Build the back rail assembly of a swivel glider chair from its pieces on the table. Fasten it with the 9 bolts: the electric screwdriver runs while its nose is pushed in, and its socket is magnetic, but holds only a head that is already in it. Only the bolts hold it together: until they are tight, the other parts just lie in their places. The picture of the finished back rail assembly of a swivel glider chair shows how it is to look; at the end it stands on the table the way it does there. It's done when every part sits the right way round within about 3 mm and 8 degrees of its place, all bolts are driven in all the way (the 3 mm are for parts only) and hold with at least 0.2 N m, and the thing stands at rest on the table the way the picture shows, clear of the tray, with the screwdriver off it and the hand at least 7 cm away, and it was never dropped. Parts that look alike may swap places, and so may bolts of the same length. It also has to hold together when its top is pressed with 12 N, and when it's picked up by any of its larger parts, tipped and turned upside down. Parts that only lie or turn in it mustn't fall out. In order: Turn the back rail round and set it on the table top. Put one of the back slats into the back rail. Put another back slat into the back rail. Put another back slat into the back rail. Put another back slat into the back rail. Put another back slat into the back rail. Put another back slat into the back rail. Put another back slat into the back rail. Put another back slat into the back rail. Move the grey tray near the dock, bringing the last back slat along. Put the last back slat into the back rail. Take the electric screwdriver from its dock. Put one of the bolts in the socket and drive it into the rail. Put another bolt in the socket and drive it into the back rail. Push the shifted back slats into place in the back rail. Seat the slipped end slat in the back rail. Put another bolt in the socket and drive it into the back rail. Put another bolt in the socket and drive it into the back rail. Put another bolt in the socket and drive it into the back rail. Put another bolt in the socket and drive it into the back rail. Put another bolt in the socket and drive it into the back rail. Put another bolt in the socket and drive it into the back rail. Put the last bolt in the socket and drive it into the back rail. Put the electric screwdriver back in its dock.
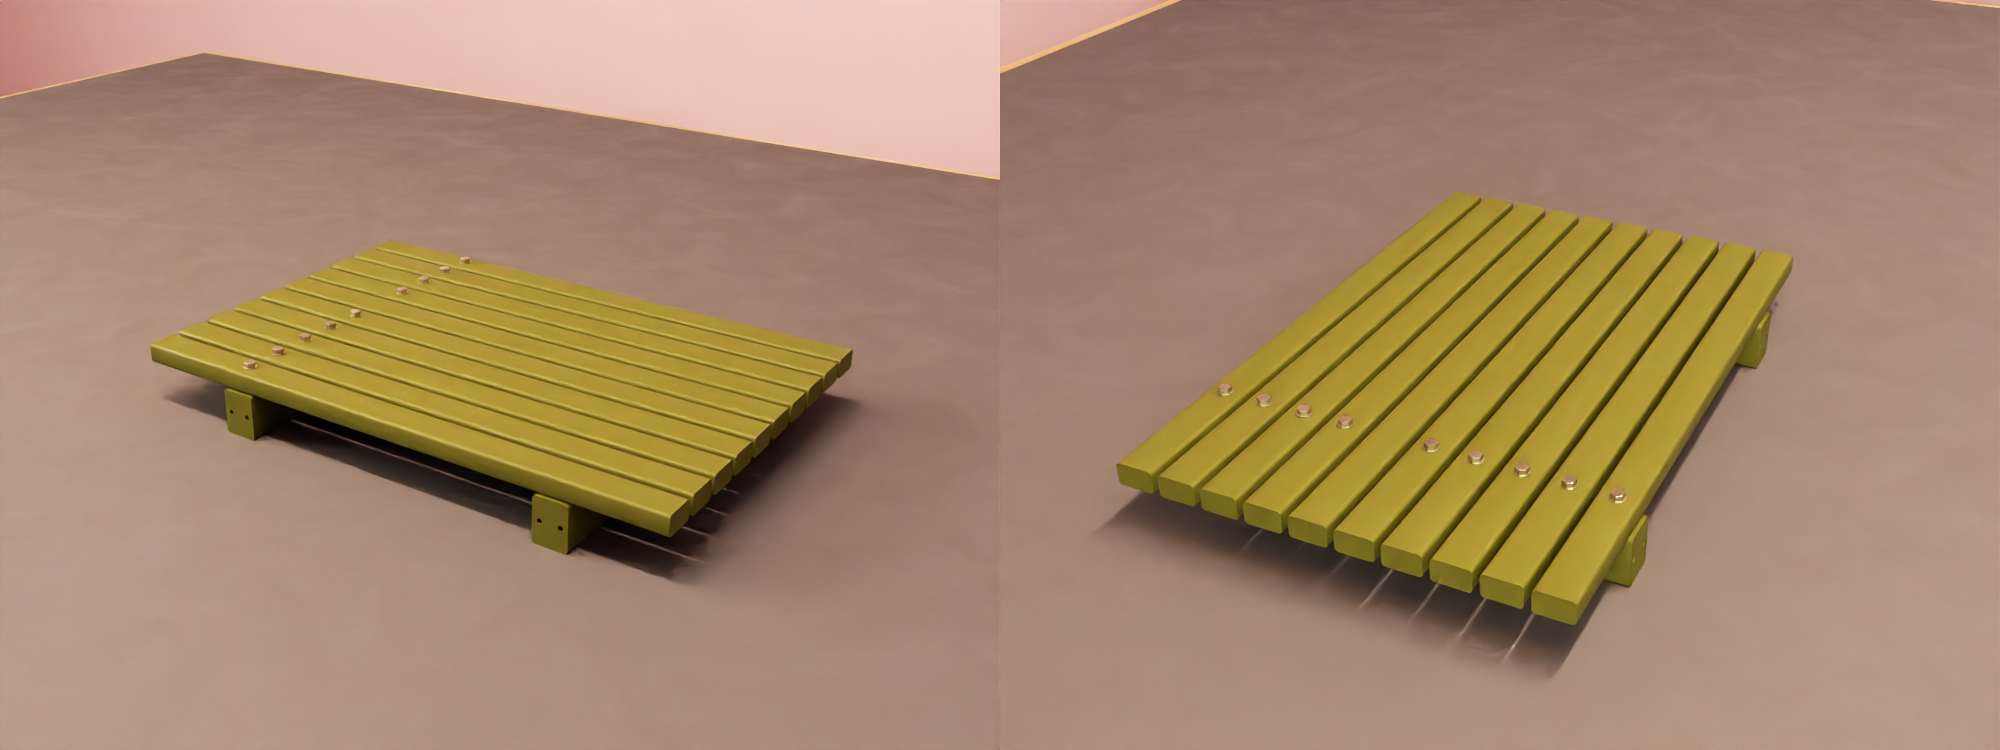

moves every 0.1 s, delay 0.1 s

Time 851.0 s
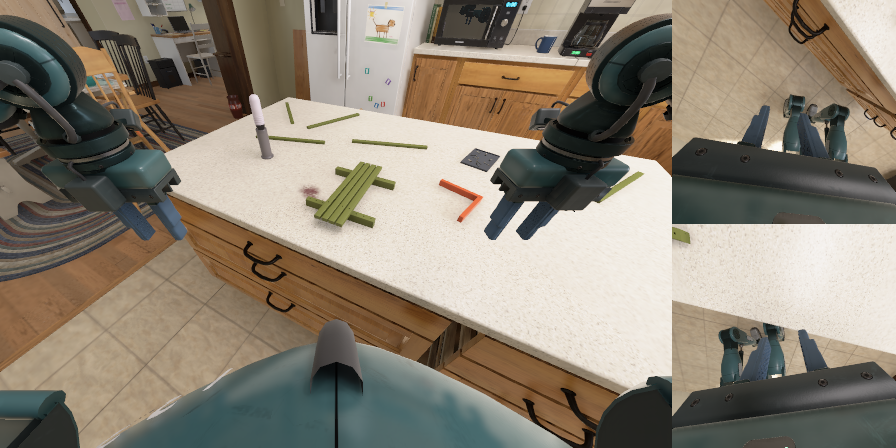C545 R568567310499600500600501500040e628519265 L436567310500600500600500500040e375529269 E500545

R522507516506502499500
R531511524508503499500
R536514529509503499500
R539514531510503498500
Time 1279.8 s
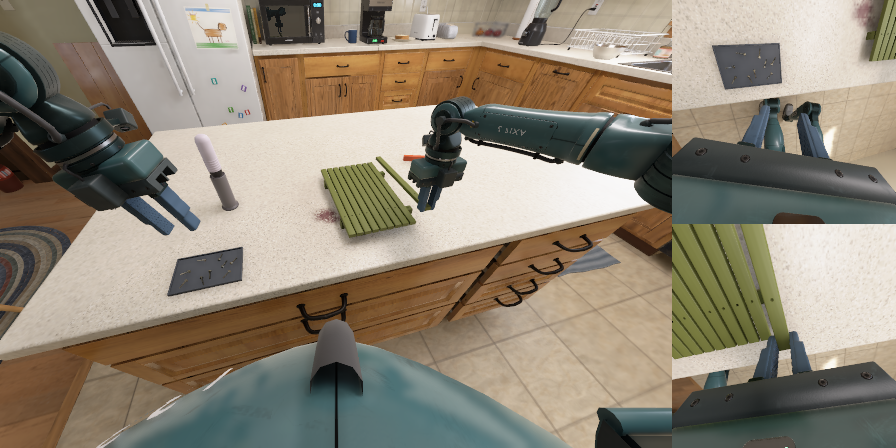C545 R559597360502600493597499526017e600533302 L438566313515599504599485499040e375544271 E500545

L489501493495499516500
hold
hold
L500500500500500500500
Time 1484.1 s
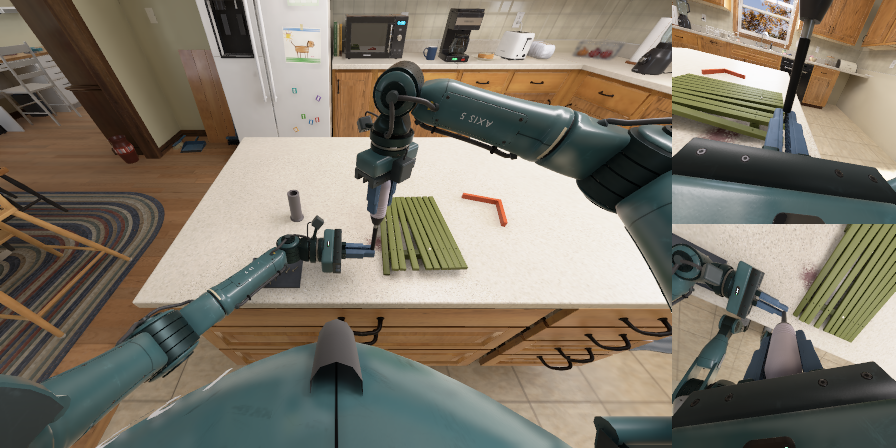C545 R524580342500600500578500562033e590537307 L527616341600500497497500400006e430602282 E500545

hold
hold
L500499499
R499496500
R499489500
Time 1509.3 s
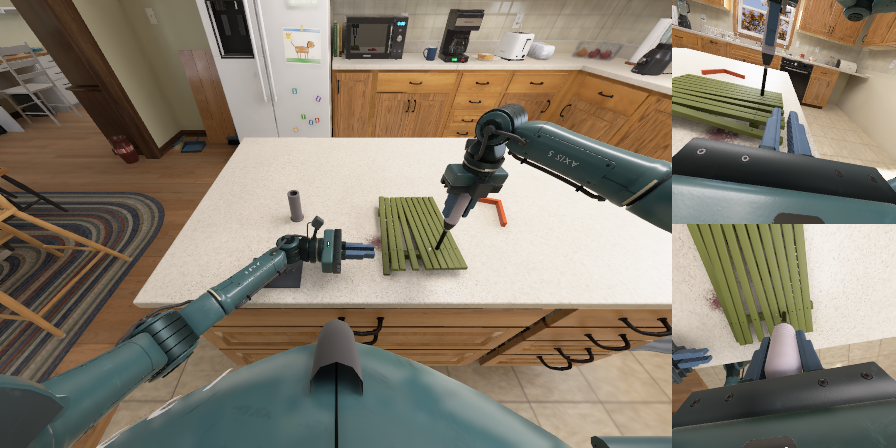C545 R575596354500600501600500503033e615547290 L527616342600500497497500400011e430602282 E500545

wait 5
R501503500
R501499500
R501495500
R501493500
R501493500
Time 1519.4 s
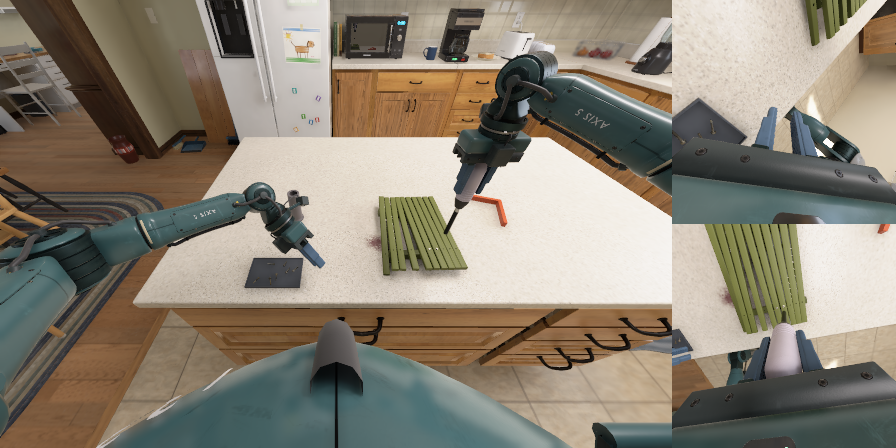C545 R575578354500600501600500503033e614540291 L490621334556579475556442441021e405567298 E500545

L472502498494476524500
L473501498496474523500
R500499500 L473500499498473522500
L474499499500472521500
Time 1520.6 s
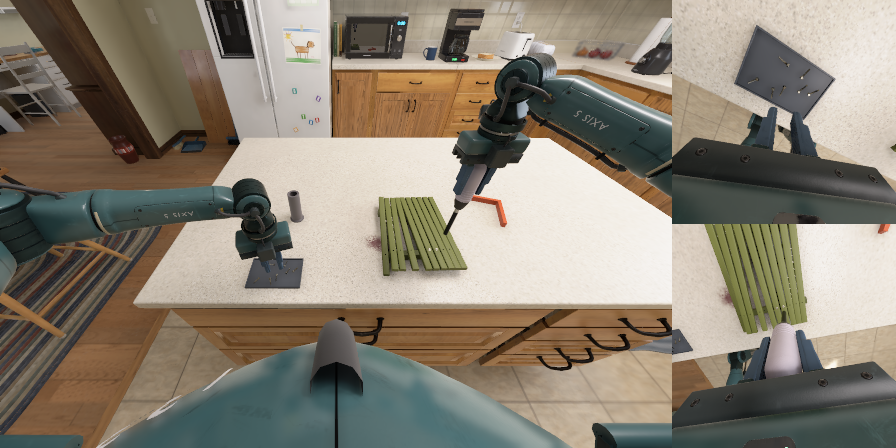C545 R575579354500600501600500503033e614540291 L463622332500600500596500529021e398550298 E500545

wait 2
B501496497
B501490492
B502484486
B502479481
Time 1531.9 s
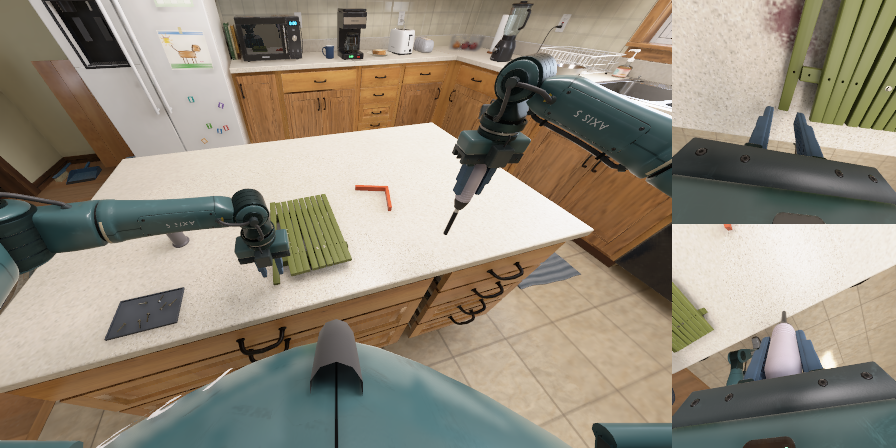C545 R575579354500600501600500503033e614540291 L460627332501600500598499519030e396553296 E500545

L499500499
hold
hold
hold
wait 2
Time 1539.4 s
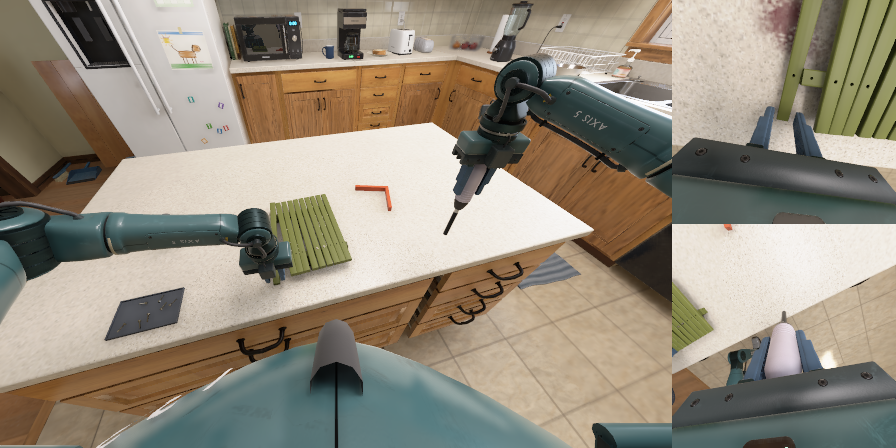C545 R575579354500600501600500503033e614541291 L461635333498600510598500520028e398556297 E500545

L500509500
L500504500
hold
L500500500500500500472
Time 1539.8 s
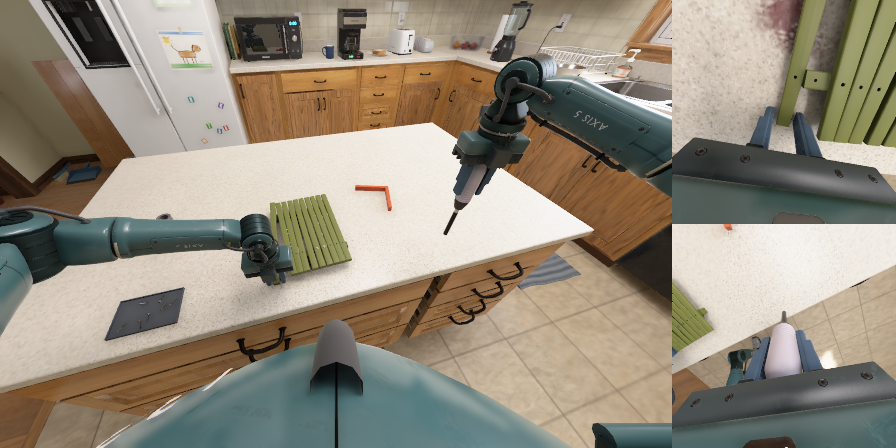C545 R575579354500600501600500503033e614541291 L461639333498600510598500520028e398558297 E500545

hold
hold
hold
hold
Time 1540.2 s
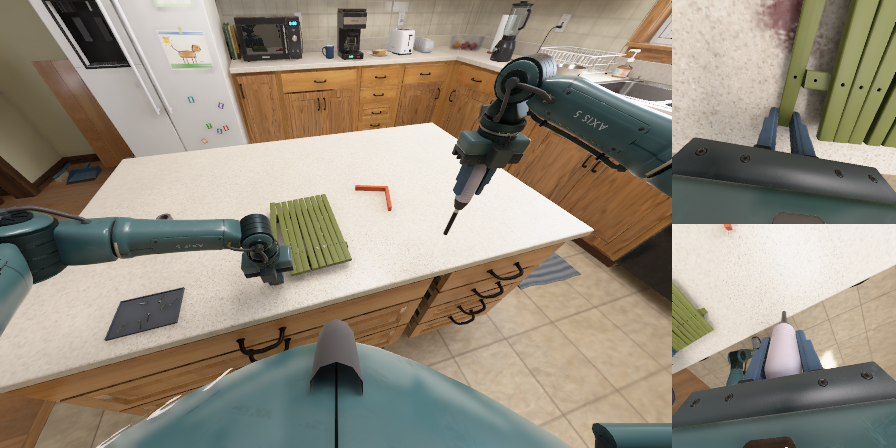C545 R575579354500600501600500503033e614541291 L461639333498600510598500520017e398558297 E500545

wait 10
L500494500
L499485500
L499479500
L500477499
L503478500497498500500
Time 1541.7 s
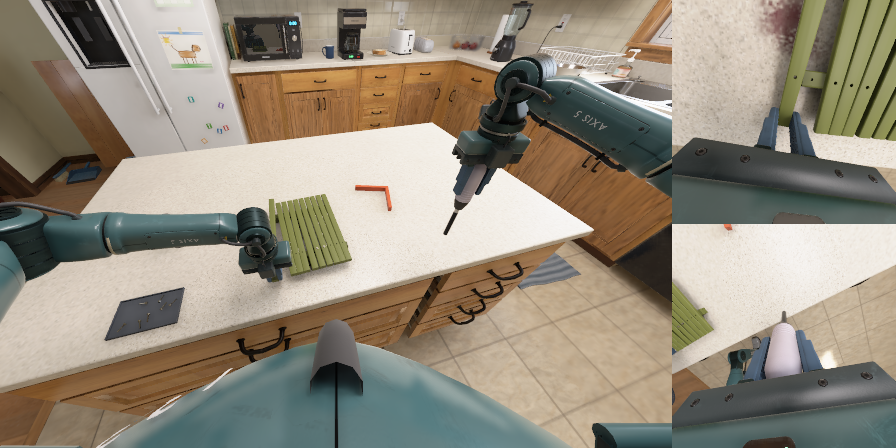C545 R575579354500600501600500503033e614541291 L461632333498600510598500520017e397554296 E500545

L507481502493495499500
L509487503491494498500
L509492503490494497500
L507496501493495498500
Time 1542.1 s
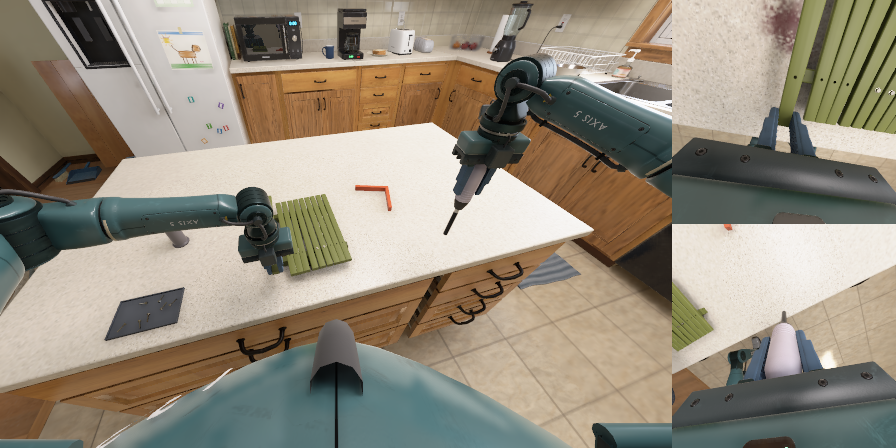C545 R575579354500600501600500503033e614541291 L464625334500600499596500527017e400553299 E500545

hold
L501500500
hold
hold
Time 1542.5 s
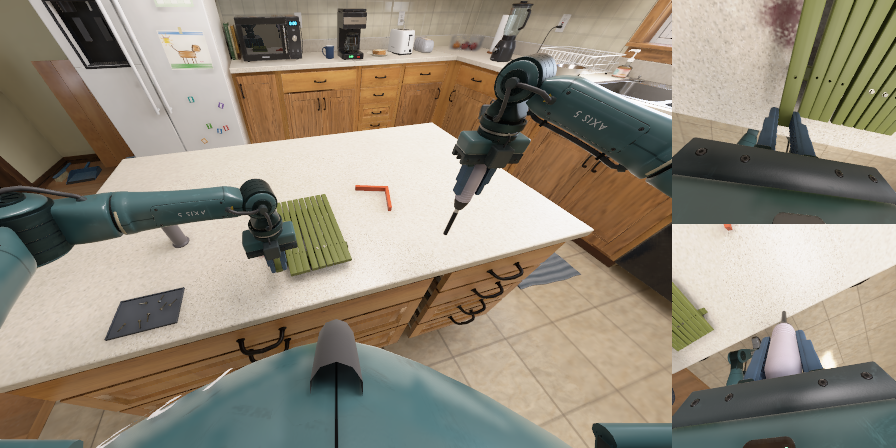C545 R575579354500600501600500503033e614541291 L465625334502600494595500530017e401553300 E500545

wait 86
L501502500
L504504501
L505505501
L504504501
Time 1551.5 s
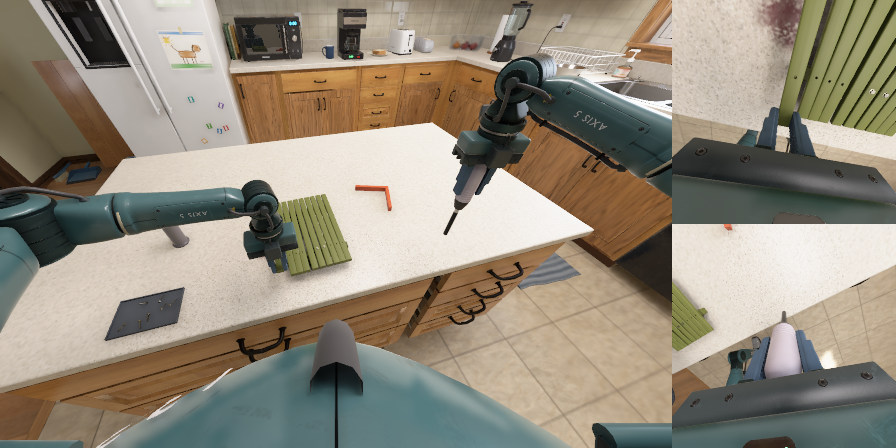C545 R575579354500600501600500503033e614541291 L466626334502600494595500530017e402554300 E500545

L502505501
L501505501
L501505500
L501505500
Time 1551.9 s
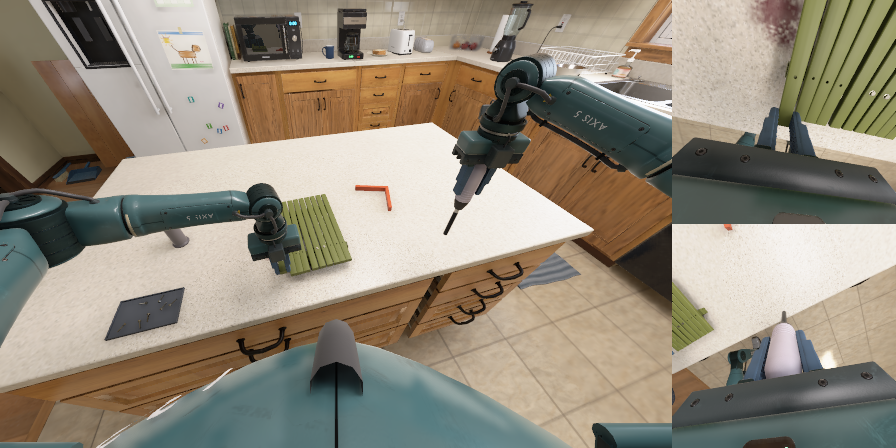C545 R575579354500600501600500503033e614541291 L467628334502600494595500530017e403555301 E500545

L501505500
L500504500
hold
L500500499499501499500
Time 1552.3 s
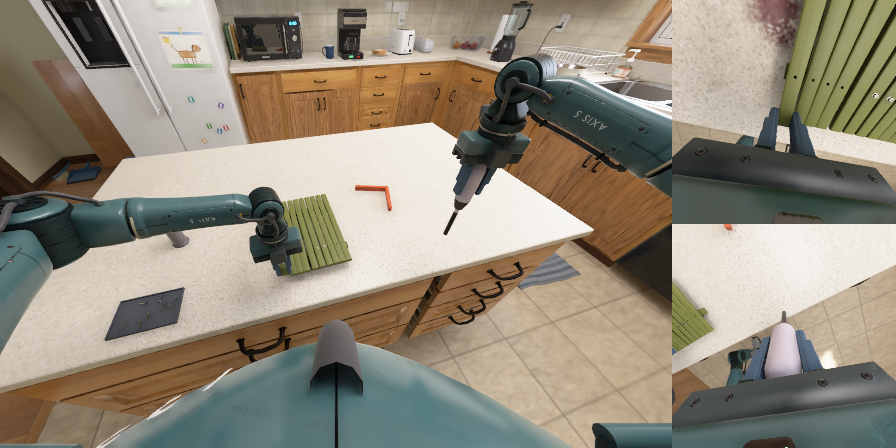C545 R575579354500600501600500503033e614541291 L467630335501600495595500530017e404556301 E500545

hold
hold
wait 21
L498500499499501500500
L495500498499503500500
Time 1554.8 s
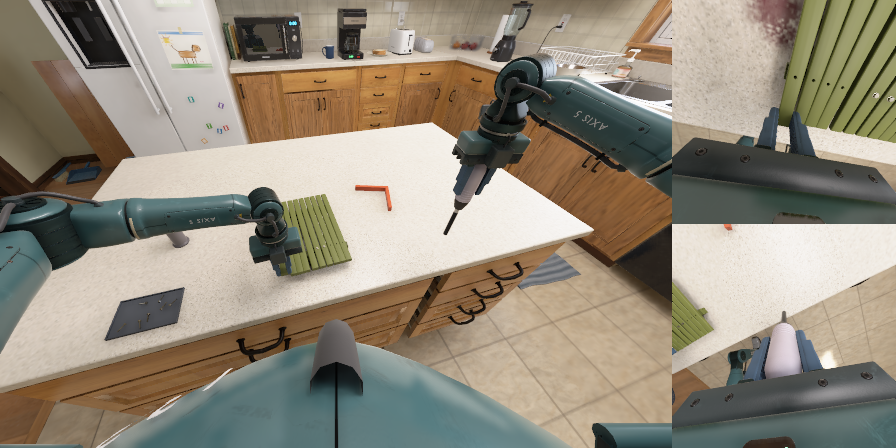C545 R575579354500600501600500503033e614541291 L467630335502600495595500530017e403556301 E500545

L493501497499504500500e496496498
L493501497499504500500
L495503498500503500500
L498506498502501500500
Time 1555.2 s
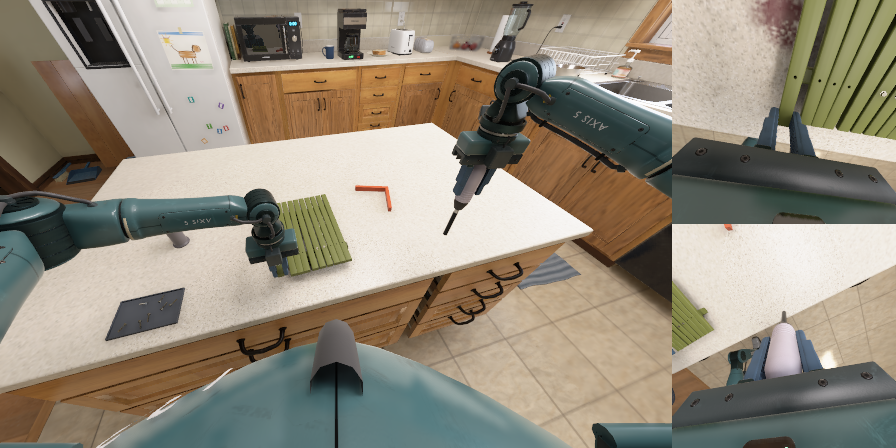C545 R575579354500600501600500503033e614541291 L465630334501600495597500526017e402555300 E500545

L500507499502500500500
L500506499502500500500
L500504499
L500502499500500500515
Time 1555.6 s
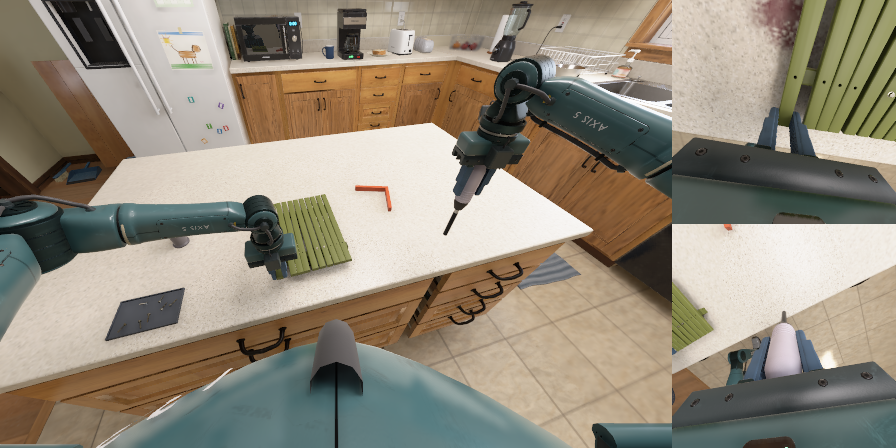C545 R575579354500600501600500503033e614541291 L464633333501600500597499525017e401556299 E500545

L500501499499500500505
hold
hold
hold
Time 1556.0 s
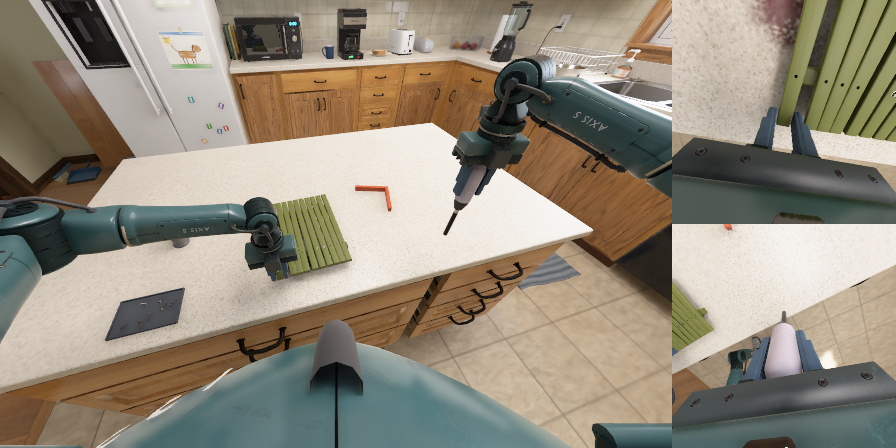C545 R575579354500600501600500503033e614541291 L464633333501600499597500525022e401556299 E500545

L501494501
L501486501
L494486498500498500500
L484492495501495501500
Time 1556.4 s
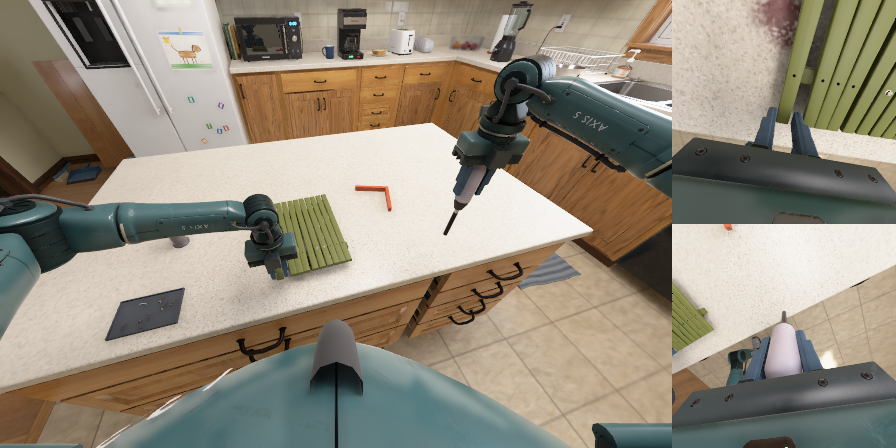C545 R575579354500600501600500503033e614541291 L464630334501600499597499525022e400554298 E500545

L479498493
L479501493500498500500
L486506496
L495511499
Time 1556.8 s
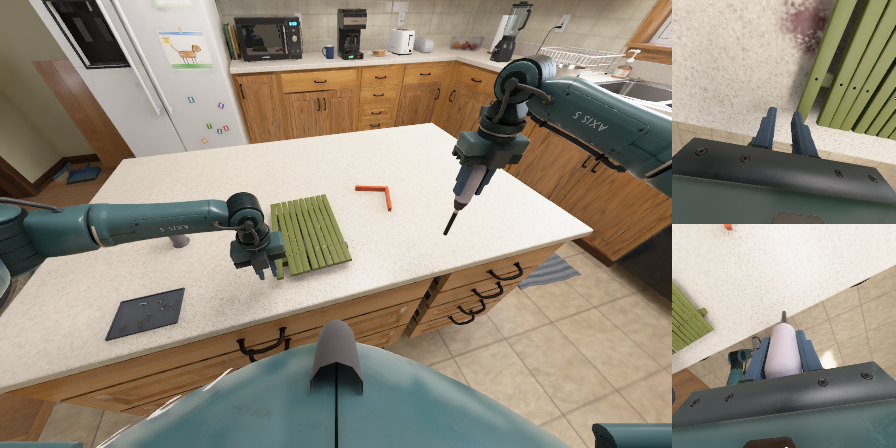C545 R575579354500600501600500503033e614541291 L456629331500600500595500530022e394554294 E500545

L503511501
L509507502
L509502503
L508500502
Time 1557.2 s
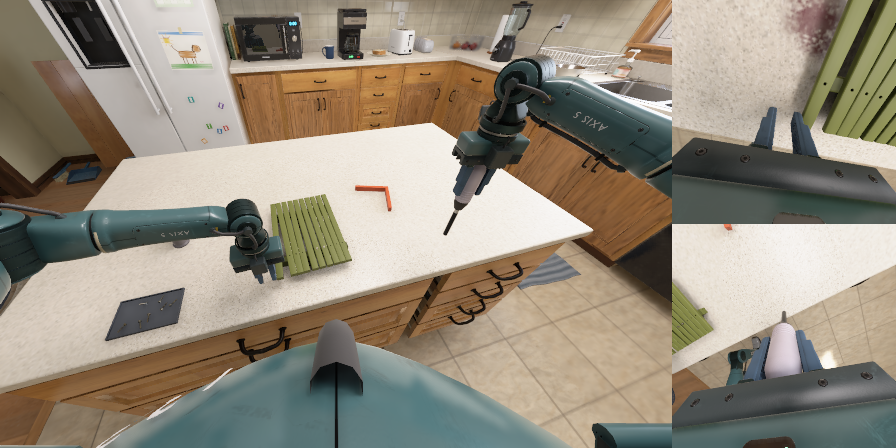C545 R575579354500600501600500503033e614541291 L457633331500600499595500530022e395555295 E500545

L505500502
L504500501
L503500501
hold
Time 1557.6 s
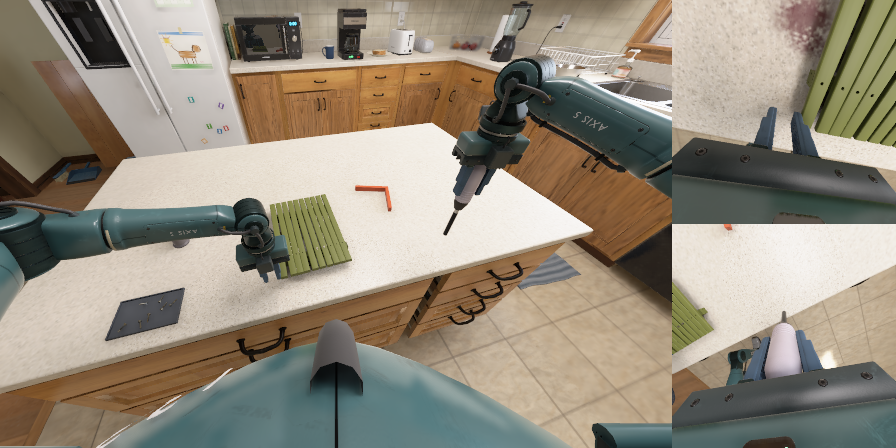C545 R575579354500600501600500503033e614541291 L460633332500600499595500530022e398556296 E500545

L499499500
L496498499
L495493499
L495487499
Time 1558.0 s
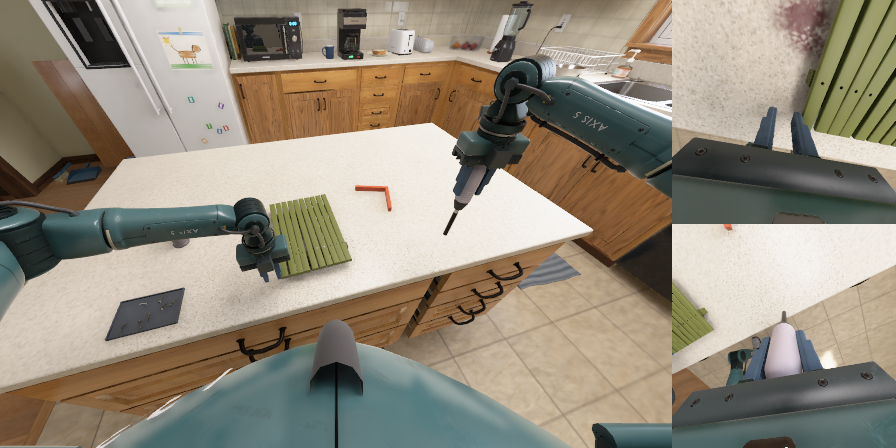C545 R575579354500600501600500503033e614541291 L460633332500600499595500530022e397556296 E500545

L497482499
L498480499
L499485499
L500493500
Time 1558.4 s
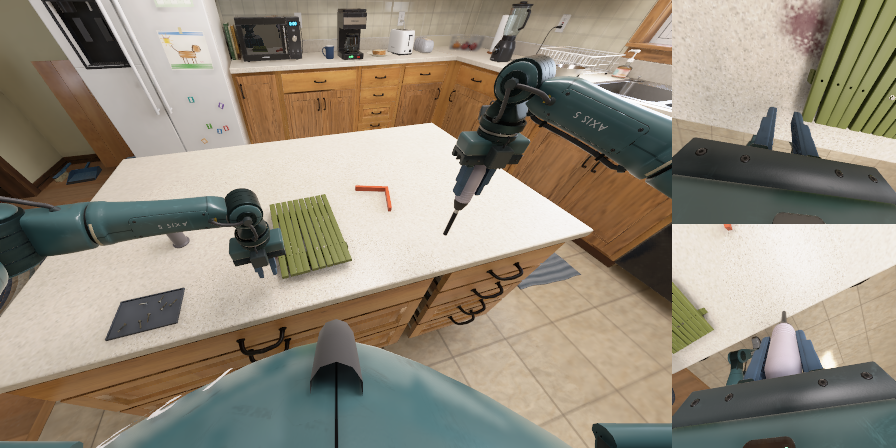C545 R575579354500600501600500503033e614541291 L458626332500600500595500530022e395553295 E500545

hold
hold
hold
hold
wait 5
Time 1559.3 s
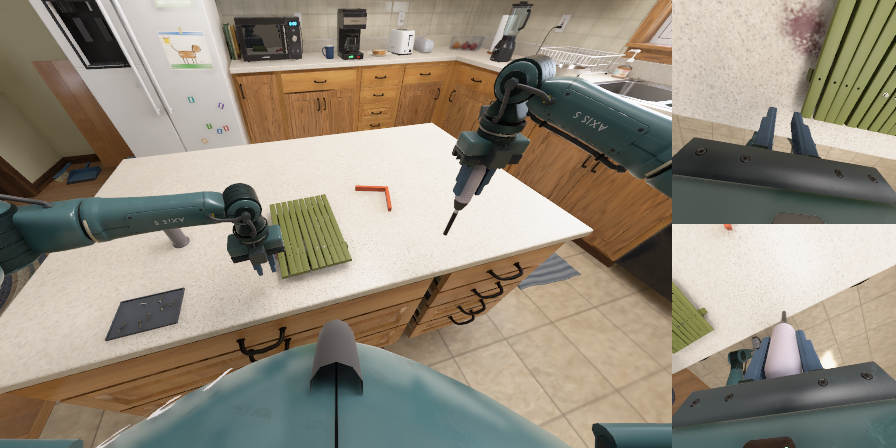C545 R575579354500600501600500503033e614541291 L458624332500600499595500530022e395552295 E500545

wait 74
B500501501
B499505504
B498511509
B498517514
B497522519
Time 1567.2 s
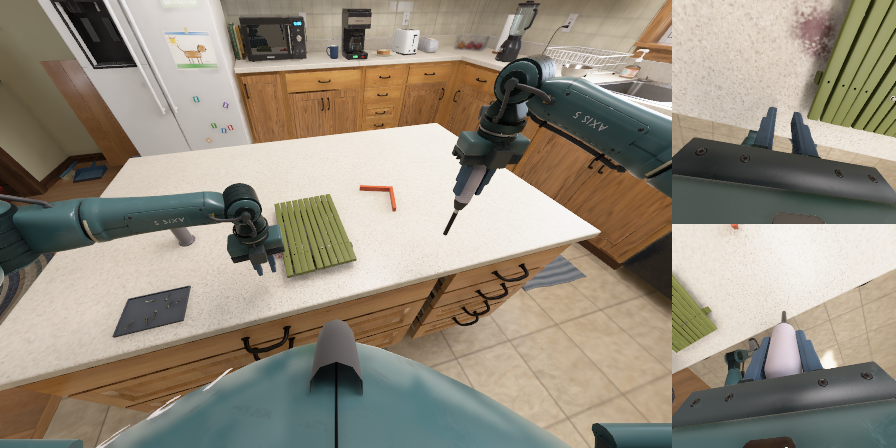C545 R575579354500600501600500503033e615541291 L458624332500600499595500530022e396552296 E500545

B496526523
B495530526
B495533528
B495535530
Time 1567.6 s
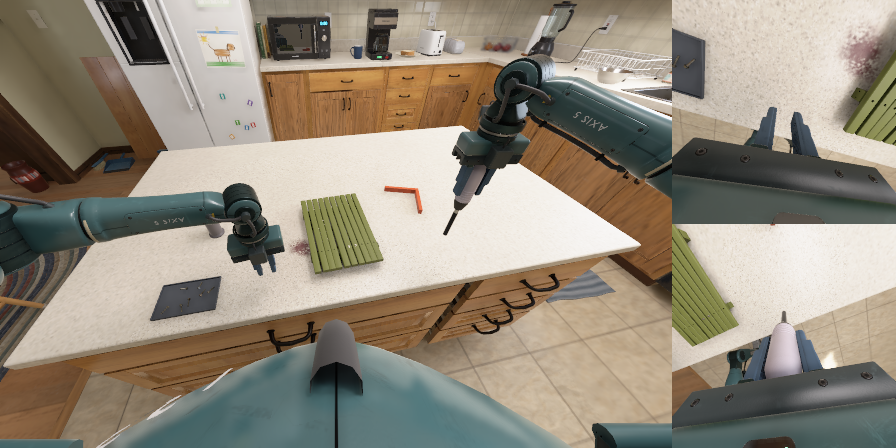C545 R575579354500600501600500503033e616541290 L458624332500600499595500530022e397552296 E500545

B495536530
B494536530
B494534529
B495532528
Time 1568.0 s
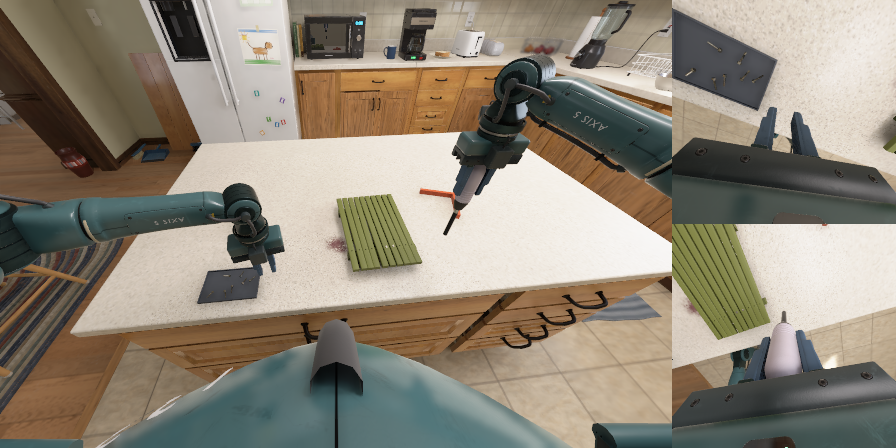C545 R575579354500600501600500503033e614541291 L458624332500600499595500530022e395552295 E500545

B496529525
B497525522
B497520517
B498514513
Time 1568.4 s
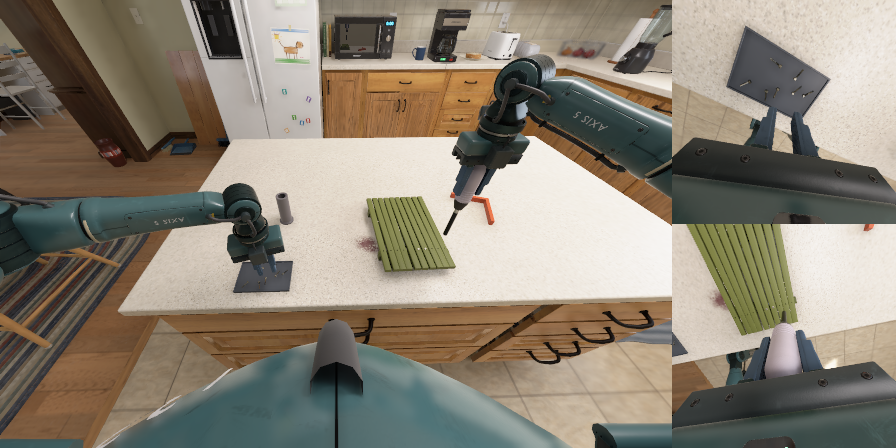C545 R575579354500600501600500503033e614541291 L458624332500600499595500530022e395552295 E500545

B498509508
hold
hold
hold
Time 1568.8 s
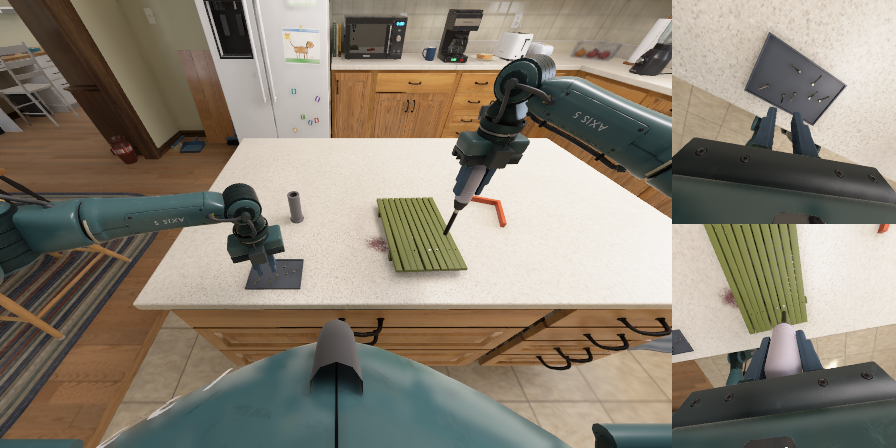C545 R575579354500600501600500503033e614541291 L458624332500600499595500530022e395552295 E500545

hold
hold
hold
hold
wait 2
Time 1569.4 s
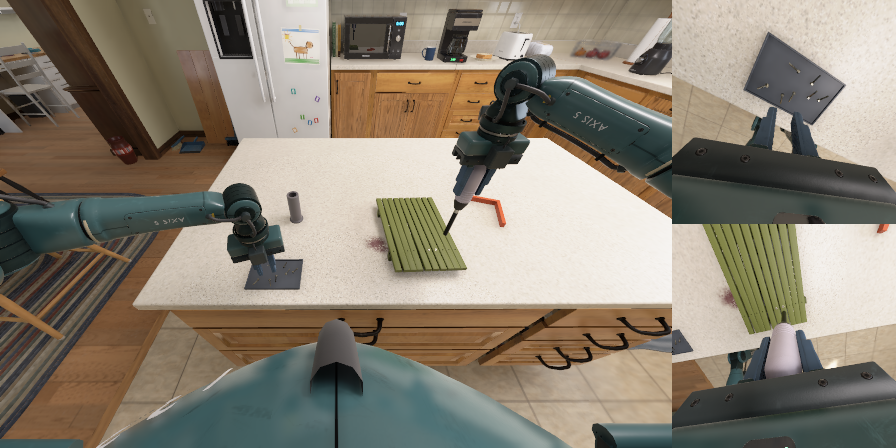C545 R575579354500600501600500503033e614541291 L458624332500600499595500530022e395552295 E500545

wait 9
L499501501500506500503
L498503504500517500500
L497505508500528500494
L497506509500535500500
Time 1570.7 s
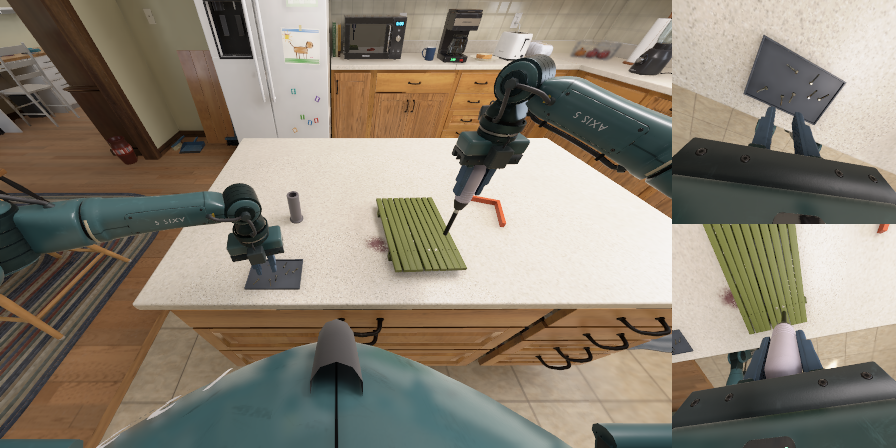C545 R575579354500600501600500503033e614541291 L458625333500600499598500519025e395552295 E500545

L496507510500538500496
L496507510500540500500
L495506510500540500500
L495506510500539500500
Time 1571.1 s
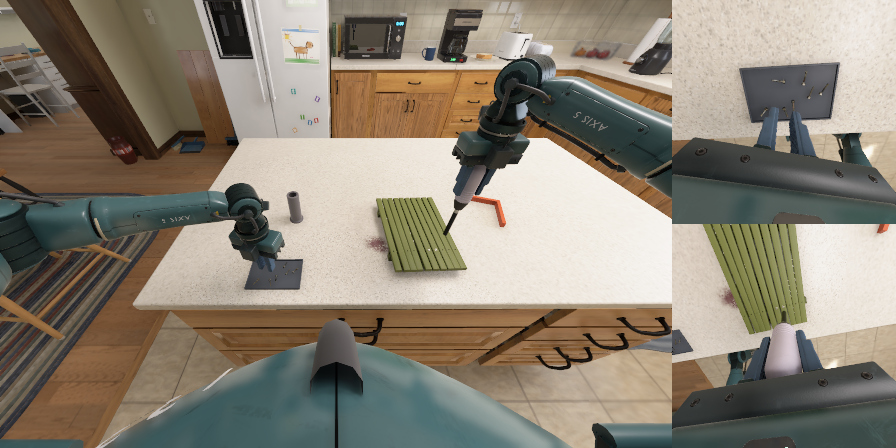C545 R575579354500600501600500503033e614541291 L456628337500600499591500458017e397553296 E500545

L495506510500539500497e503497503
L496506510500540500500
L496505510501540500500
L495506509501539500500
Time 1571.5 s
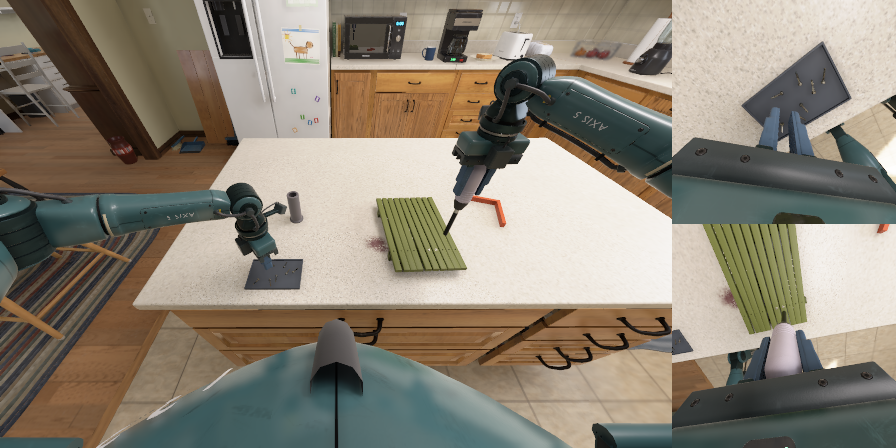C545 R575579354500600501600500503033e614541291 L454630341499600499558500419014e398552297 E500545

L495506509500537500500
L496505508500532500500
L498503506500523500500
L499502503500511500500
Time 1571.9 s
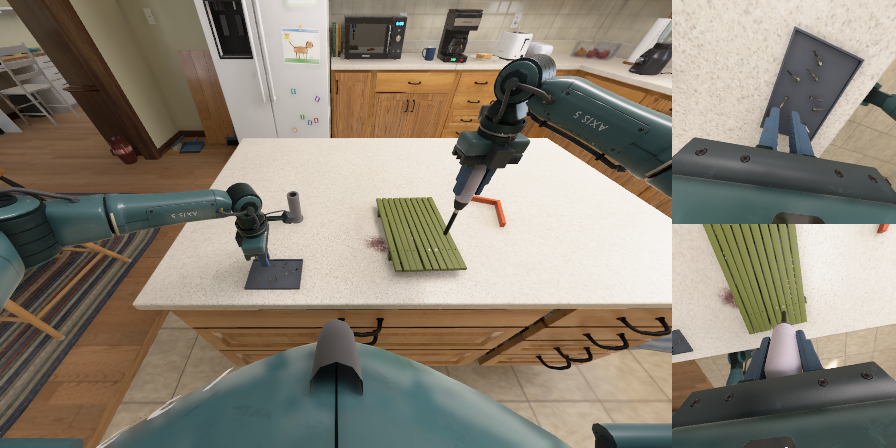C545 R575579354500600501600500503033e614541291 L453632345499600500509500400014e399553298 E500545

hold
hold
L500499500500500500500
hold
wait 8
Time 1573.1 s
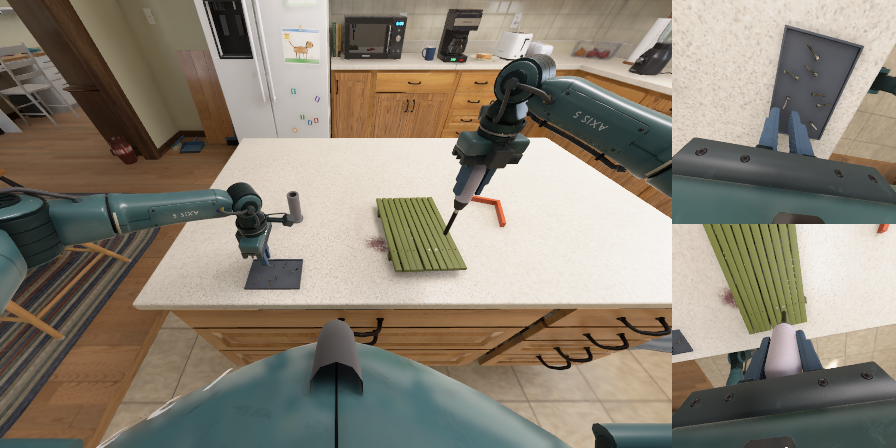C545 R575579354500600501600500503033e614541291 L452633346499600500499500400014e399553298 E500545

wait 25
L500501500500501500494
L501503499500505499500
L501506499500508499500
L502507499500509499500
L502507500500508500500
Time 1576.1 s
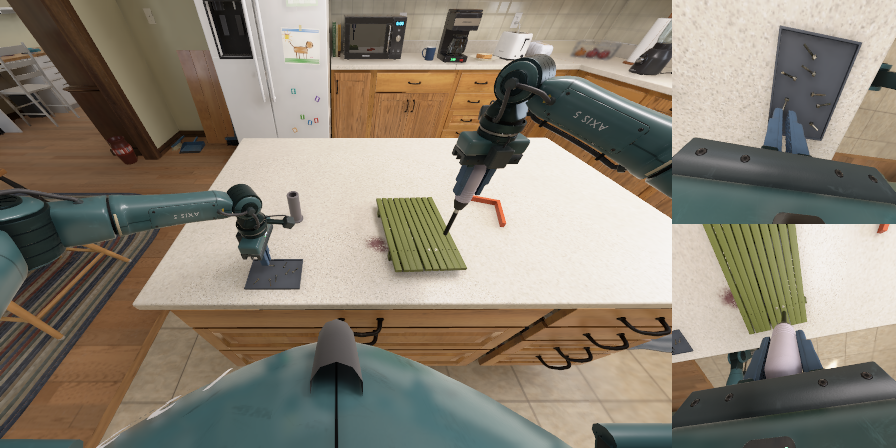C545 R575579354500600501600500503033e614541291 L453634345500600500491500400007e399554298 E500545

L501508500500505500500
L500508500
L500507500
L500506501
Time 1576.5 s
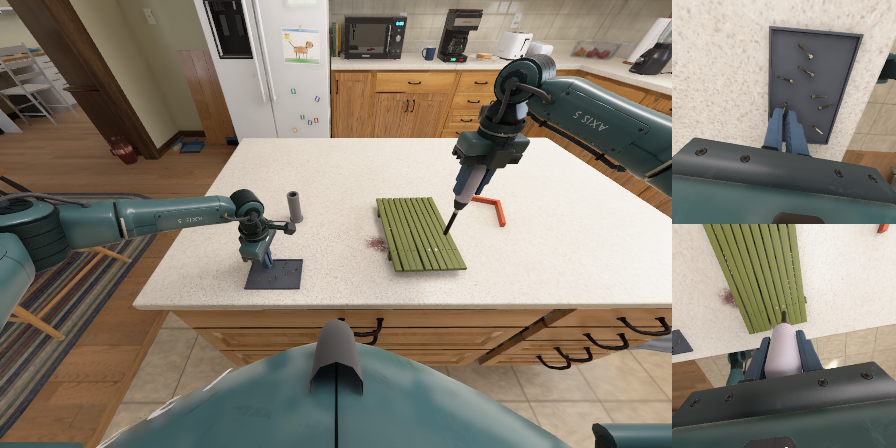C545 R575579354500600501600500503033e614541291 L453638345500600500485500401007e400555299 E500545

hold
L500501500500500500493
hold
hold
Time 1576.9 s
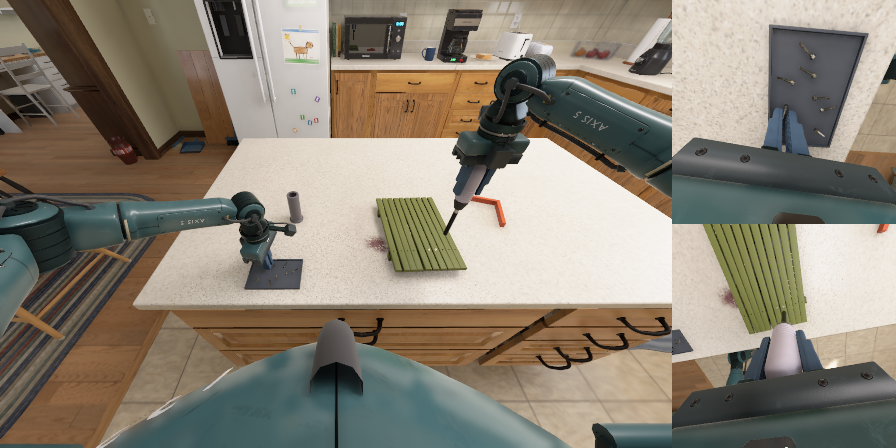C545 R575579354500600501600500503033e614541291 L453639346500600500485500401003e401556299 E500545

hold
hold
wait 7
R497499499500502500500 L501497500
R490498498500505500500 L501487500500500499500
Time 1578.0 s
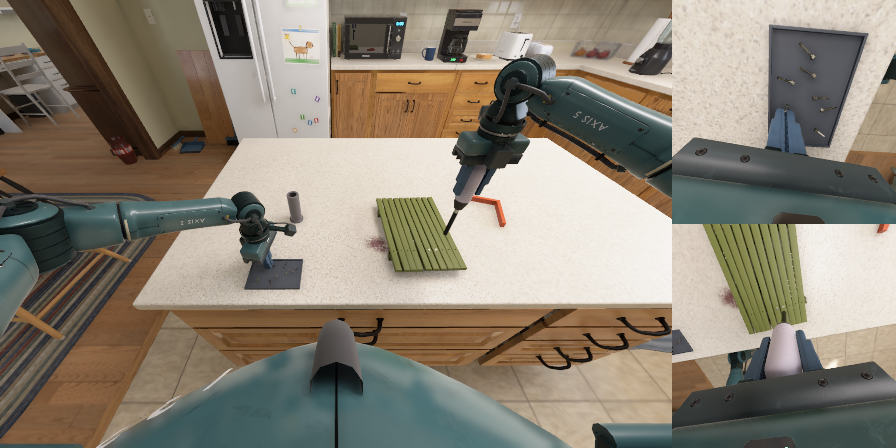C545 R575579354500600501600500503033e614541291 L453639346500600500485500401002e401555299 E500545

R481497496500508500500 L510479499499500494500
R473496494500511500500 L528480497498499485500
R468496493500514500500 L544484496498498476500e497504497
R466496492500516500500 L552488496497498471500
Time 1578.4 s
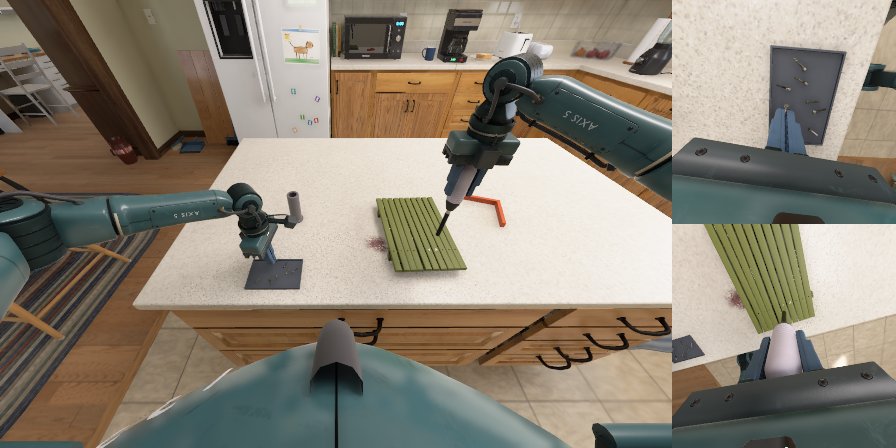C545 R568578352500600501600500491033e612541293 L459632345511599499485500401002e399554298 E500545

R465496491500517500500 L555490496497498469500
R464495490500517500500e487492511 L555491496497498469500
R463494490500517500500e486487510 L555490496498497468500e505529494
R463495490500517501500 L554489497498497468500
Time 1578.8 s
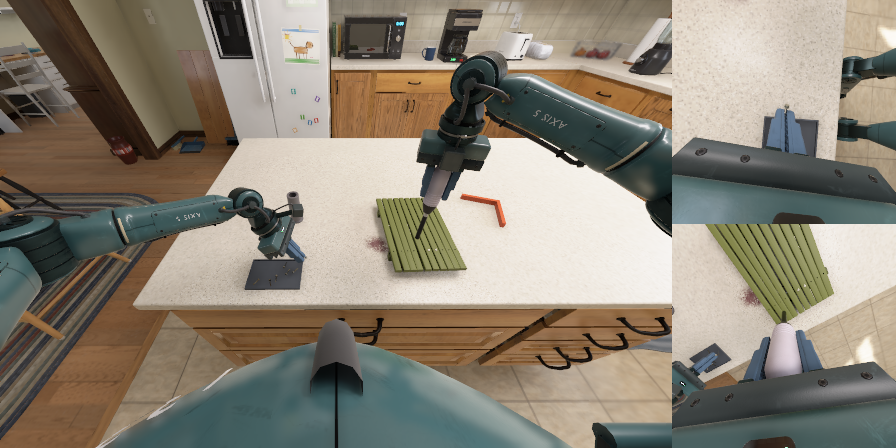C545 R553578348500600501595500467033e606540298 L482628343552585495488502401002e400562296 E500545

R463496490500517500500 L553489497497498468500
R463493491500517500500 L553486498497498468500
R465494491500516500500 L552489496497497469500
R468495492500515501500 L550489496497497470500
